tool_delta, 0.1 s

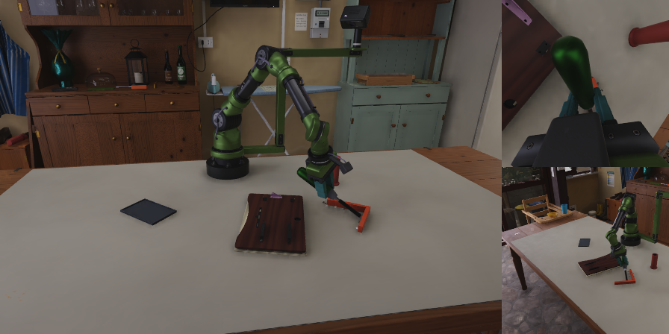R 227 437 936, 24 92 31, 62 -39 69, 32. Camera 507, 0 36 93, 100 0 0

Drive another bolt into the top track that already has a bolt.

R499500498500500500490
